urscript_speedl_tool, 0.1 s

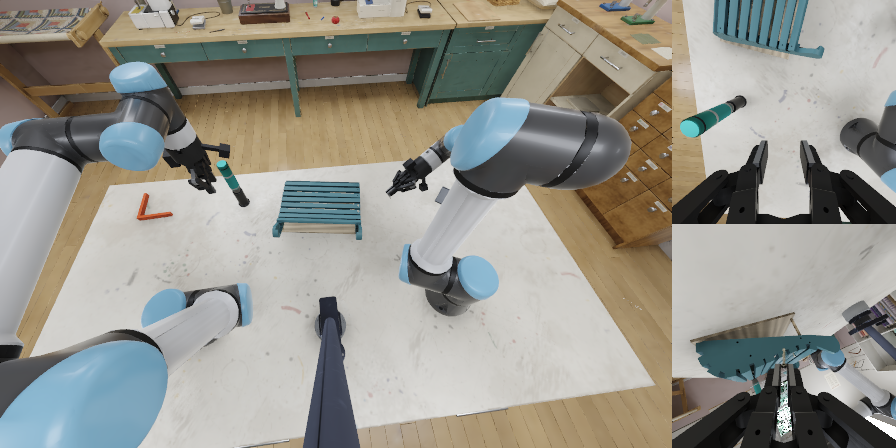R 217 713 558, -75 52 -41, 20 -42 -89, 6. L -359 517 436, 0 100 0, 21 0 -98, 36. Camera 847, 0 87 50, 100 0 0

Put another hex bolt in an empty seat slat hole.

speedl(in_tool([-0.149, -0.036, 0.159, -0.19, -0.62, -0.96]), a=5) # right
rq_move(254) # right
speedl(in_tool([0.000, 0.000, 0.000, 0.00, 0.00, 0.00]), a=5) # left
rq_move(146) # left
